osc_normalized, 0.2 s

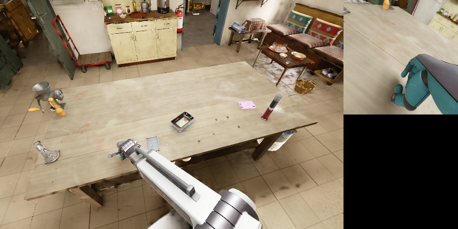R 566 324 34, -8 22 -97, 99 15 -5, 7, tips 18 29 104, 18 66 105, 6 37 87, -9 31 78, -18 33 70. Base. Camera 30 150 904, 66 -19 -73, -27 -96 0

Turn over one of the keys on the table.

[-0.010, -0.009, -0.013, 0.043, 0.008, -0.220, 0.85, 0.000, 0.000, 0.000, 0.000, 0.000, 0.000, 0.000, 0.000, 0.000, 0.000, 0.000, 0.000, 0.000, 0.000, 0.000, 0.000, 0.000, 0.000]
